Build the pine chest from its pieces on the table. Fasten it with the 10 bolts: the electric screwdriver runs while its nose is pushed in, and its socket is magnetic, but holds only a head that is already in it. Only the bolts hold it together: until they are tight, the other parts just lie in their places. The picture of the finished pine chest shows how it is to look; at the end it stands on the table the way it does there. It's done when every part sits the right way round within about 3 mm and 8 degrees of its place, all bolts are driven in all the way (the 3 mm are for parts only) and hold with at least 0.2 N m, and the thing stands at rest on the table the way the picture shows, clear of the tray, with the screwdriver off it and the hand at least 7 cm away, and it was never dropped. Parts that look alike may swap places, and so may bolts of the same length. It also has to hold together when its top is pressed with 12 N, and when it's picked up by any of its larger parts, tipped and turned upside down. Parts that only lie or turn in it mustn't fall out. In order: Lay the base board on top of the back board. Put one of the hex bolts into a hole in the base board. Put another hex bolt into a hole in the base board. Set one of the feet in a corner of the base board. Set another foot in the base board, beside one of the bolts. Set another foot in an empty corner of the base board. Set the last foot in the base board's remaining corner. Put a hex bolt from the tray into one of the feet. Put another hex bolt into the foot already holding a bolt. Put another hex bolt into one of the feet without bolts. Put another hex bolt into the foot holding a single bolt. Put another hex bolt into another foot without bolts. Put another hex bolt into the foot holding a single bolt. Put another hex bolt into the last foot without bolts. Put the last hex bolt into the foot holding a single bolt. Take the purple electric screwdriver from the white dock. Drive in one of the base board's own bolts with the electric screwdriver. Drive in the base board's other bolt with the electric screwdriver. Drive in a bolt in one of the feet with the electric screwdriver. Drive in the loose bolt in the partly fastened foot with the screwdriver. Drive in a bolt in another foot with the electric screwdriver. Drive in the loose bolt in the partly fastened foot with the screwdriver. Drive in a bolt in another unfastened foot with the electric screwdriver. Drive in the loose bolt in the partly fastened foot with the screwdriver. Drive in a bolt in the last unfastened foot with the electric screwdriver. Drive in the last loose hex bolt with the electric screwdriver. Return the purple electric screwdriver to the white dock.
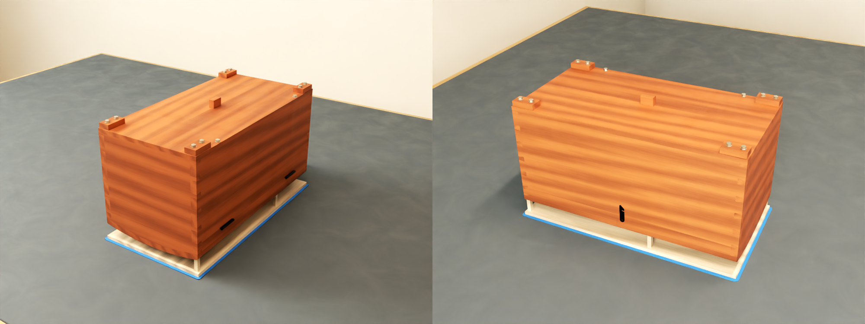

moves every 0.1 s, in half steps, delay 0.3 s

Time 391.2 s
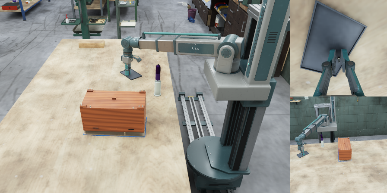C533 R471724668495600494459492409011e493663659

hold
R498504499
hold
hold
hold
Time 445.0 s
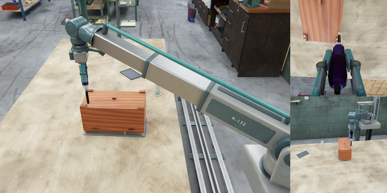C533 R432644508498600500511500401028e452593495

R506510500
hold
R500502500
hold
hold
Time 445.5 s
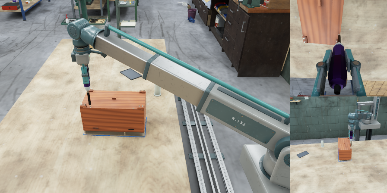C533 R434646509498600500511500401028e454595495

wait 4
R500502500
R500508500
R500512500
R502514499
R502516499
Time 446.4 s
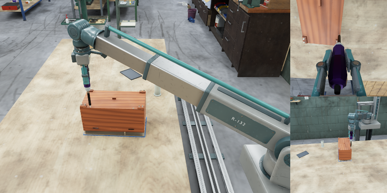C533 R434647509498600500511500401028e454595495

R502518499
R500522500499500498500
hold
hold
R502512499
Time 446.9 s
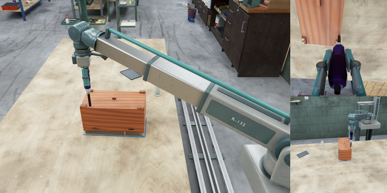C533 R434649509497600500511500401028e454597495

hold
hold
R502510499
hold
hold
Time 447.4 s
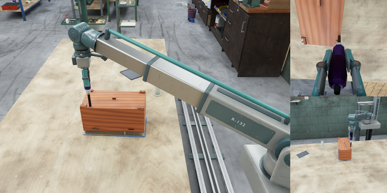C533 R434650509497600500511500401028e454598495

R502510499
R502510499499500498500
hold
R502510499
hold
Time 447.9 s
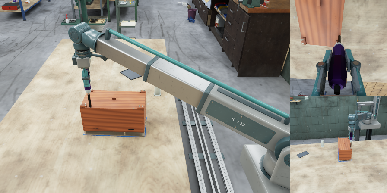C533 R434650509497600500512500401028e454598495

R502512499
hold
hold
hold
hold
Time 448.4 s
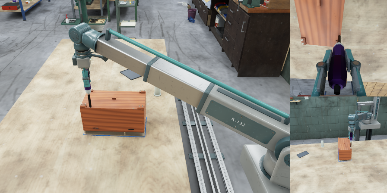C533 R434650509497600500512501401028e454599495

hold
R500510500
hold
R500512500
hold
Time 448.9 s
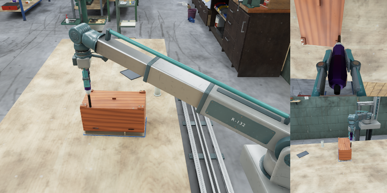C533 R434650509497600500512501401028e454599495

hold
R502510499
hold
R502510499
R502512499
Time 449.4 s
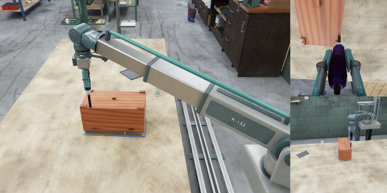C533 R434651509497600500512501401028e454599495

hold
hold
hold
hold
hold
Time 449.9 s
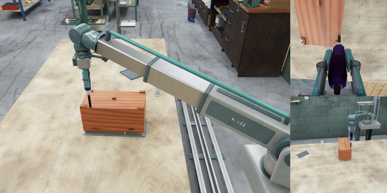C533 R434651509497600500512501401028e454599495

hold
R500512500
hold
hold
hold
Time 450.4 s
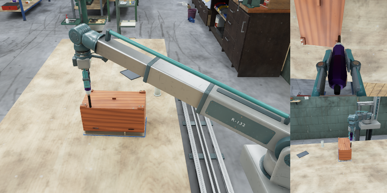C533 R434651509497600501512501401028e454599495

hold
hold
hold
hold
hold
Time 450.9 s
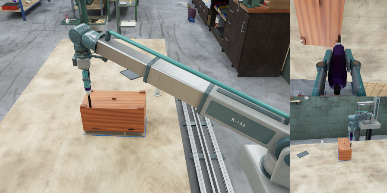C533 R434651509497600500512501401028e454599495

hold
hold
hold
hold
hold
